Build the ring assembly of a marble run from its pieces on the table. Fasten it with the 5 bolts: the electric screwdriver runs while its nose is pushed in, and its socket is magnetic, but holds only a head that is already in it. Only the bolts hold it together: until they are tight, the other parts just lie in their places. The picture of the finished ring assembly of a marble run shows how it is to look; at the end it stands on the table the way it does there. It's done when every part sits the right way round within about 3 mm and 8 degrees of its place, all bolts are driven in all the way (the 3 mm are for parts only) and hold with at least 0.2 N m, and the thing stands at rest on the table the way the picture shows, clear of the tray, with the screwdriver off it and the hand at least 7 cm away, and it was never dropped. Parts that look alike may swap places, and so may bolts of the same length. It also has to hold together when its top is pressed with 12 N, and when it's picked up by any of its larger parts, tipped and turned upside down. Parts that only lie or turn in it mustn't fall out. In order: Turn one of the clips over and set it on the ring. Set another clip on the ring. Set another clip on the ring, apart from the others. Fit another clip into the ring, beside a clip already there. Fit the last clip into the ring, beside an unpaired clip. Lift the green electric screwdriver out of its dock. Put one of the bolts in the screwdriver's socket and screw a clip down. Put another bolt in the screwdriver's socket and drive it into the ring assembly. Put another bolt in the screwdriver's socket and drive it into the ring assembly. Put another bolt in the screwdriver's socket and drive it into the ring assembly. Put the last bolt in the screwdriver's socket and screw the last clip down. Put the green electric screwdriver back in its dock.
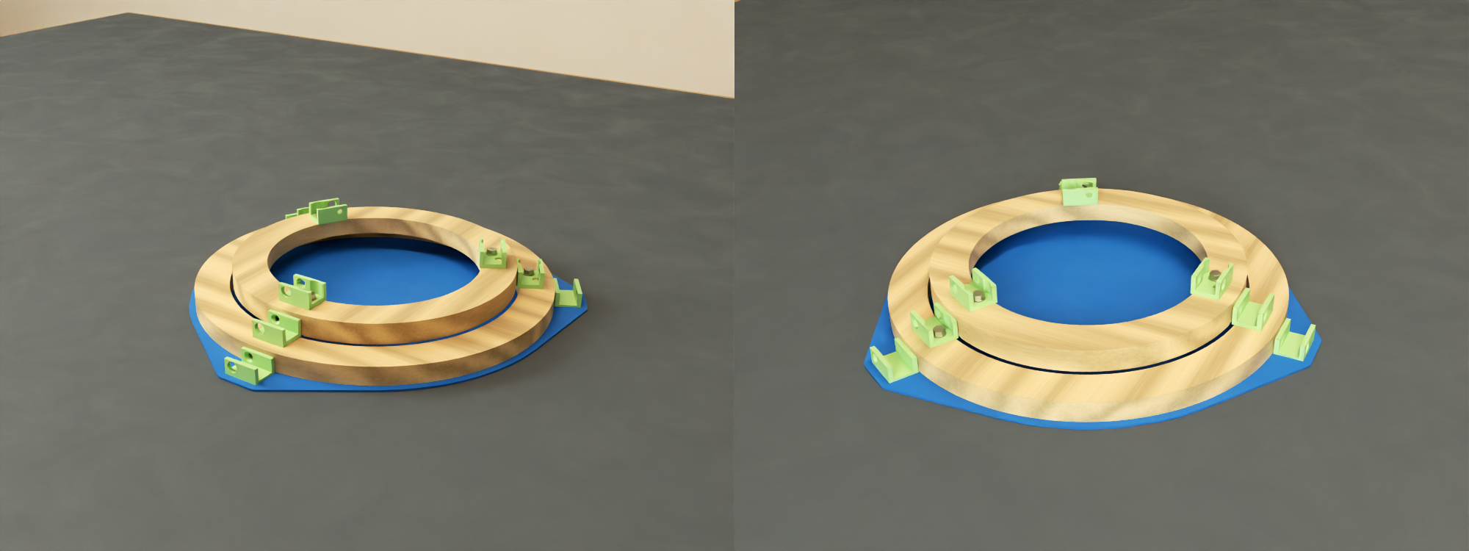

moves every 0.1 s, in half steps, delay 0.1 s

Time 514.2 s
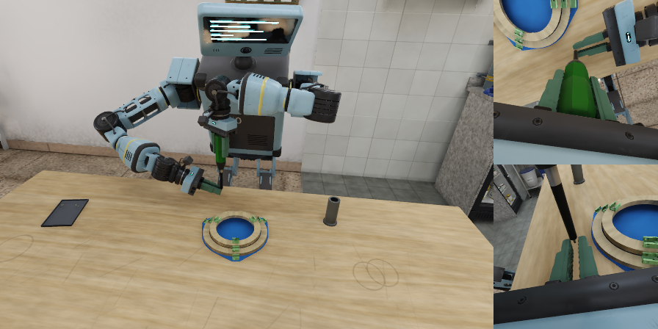C528 R481645470594533488488500401010e369607521 L481609470500600501427500569034e557562461

hold
hold
hold
hold
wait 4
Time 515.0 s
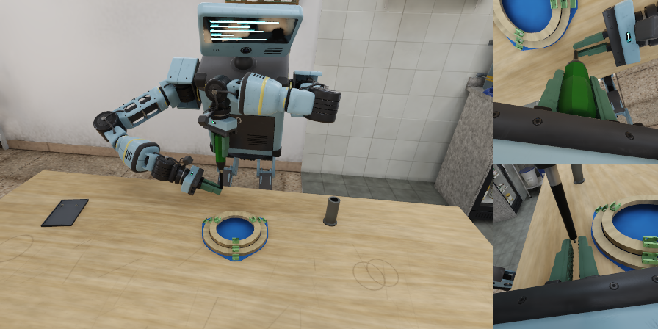C528 R481645470594533488488500401010e369607521 L481609470500600501427500569034e557562461

hold
hold
hold
hold
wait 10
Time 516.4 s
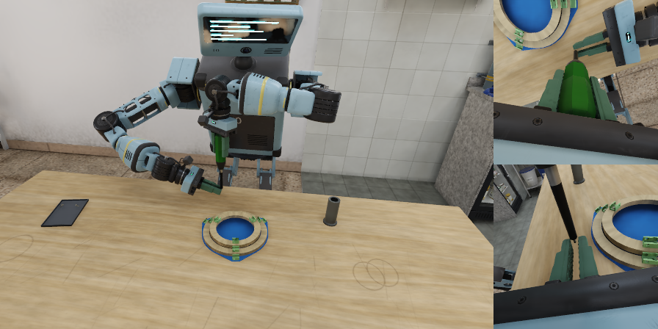C528 R481645470594533488488500401010e369607521 L481609470500600501427500569034e557562461

hold
hold
hold
hold
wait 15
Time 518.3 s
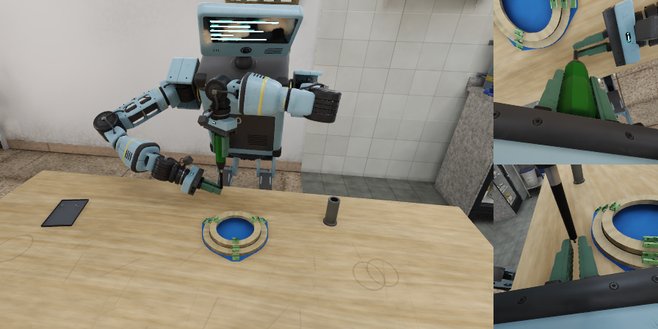C528 R481645470594533488488500401010e369607521 L481609470500600501427500569034e557562461

hold
L500496500
L500492500
L500488500
L501478497
L499470491
